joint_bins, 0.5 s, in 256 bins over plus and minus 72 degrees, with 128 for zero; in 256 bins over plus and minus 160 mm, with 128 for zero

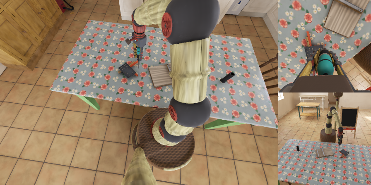R joints 2 10 22 93 3 57 68, 579 -5 991, -3 4 -100, -95 -32 2, 34. Torso joints 155. Base. Camera 34 172 1623, 38 -13 -91, -31 -95 0

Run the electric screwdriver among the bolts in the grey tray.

110 142 125 113 129 132 139 1 128 128 128 128
